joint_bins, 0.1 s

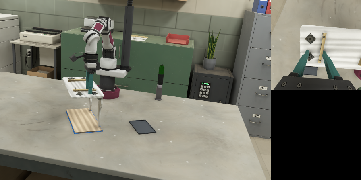R joints -6 44 60 -27 90 -142, 507 49 204, 0 0 -100, -86 -51 0, 47. Camera 1778 473 669, -94 -15 -32, -19 98 9

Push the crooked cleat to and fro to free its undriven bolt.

128 128 128 128 128 128 130
